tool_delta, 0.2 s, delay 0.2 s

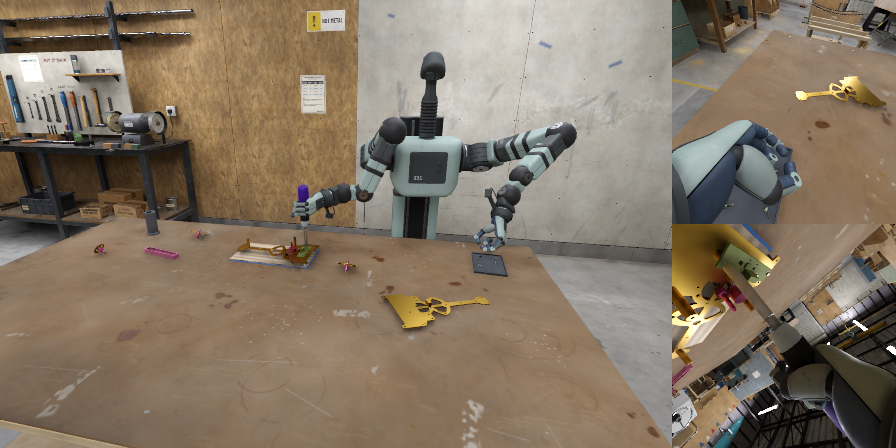R -156 362 1143, -100 6 6, -5 9 -99, 0, tips 29 53 87, 17 31 57, 5 30 57, -8 27 52. L 443 456 1046, -78 63 0, -31 -38 87, 2, tips 15 -29 91, 15 -50 92, 5 -37 62, -9 -34 55. Base. Camera 526, 0 34 94, 100 0 0

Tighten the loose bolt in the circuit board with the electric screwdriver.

R508500500500501500500t499502499i500507490m500508493r499510493 L500500500500500500501t500501500i500500500m499500500r500500499 B500500500
